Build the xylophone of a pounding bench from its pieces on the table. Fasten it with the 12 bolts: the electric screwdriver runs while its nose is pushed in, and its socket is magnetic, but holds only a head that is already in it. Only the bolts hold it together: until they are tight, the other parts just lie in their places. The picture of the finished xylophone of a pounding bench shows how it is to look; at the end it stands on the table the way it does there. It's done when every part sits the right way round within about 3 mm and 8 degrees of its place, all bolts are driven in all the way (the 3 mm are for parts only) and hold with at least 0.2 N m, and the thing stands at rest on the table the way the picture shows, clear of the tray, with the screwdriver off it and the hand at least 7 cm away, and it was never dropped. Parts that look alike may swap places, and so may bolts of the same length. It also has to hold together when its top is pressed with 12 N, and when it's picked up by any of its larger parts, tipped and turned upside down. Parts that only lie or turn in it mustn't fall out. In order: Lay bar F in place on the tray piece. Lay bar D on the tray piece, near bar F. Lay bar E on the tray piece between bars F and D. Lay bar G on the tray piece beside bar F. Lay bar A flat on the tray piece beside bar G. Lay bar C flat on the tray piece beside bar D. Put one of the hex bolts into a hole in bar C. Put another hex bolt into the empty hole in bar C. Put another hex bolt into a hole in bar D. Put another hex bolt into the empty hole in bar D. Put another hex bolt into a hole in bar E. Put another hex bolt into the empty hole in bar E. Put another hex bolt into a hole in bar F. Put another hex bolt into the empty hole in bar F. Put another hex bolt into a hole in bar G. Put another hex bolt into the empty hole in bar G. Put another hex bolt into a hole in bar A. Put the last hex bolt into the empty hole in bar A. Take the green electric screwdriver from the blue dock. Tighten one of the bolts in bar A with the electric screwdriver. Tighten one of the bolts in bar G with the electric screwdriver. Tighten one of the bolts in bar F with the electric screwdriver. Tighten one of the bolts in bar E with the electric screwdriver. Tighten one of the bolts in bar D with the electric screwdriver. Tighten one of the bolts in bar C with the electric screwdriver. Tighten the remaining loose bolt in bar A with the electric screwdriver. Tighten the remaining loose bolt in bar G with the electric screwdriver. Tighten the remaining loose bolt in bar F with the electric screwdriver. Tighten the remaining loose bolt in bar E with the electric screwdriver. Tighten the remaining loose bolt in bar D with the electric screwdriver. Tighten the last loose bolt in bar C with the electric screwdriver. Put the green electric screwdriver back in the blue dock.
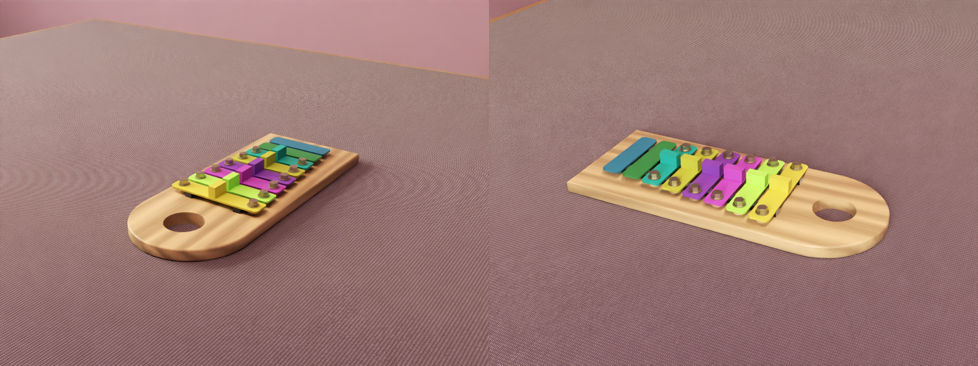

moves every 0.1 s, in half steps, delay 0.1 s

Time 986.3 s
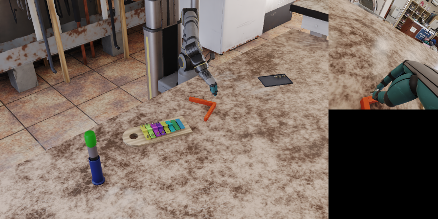C535 R546724592524597506529499404000t514531605i514548605m505537560e527672691

R420500450500526500500
R419500449499526502500
R420500450499526502500
R419500452499526502500
R419500452500526500500
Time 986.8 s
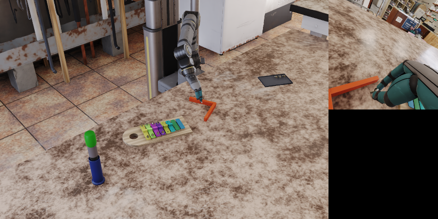C535 R530724582524597501511499401000t514531605i514548605m505537560e528673683

R419502452500526500500
R419500452500526500500
R418500451499526502500
R418500451499526502500
R419504452497526501500e497528442
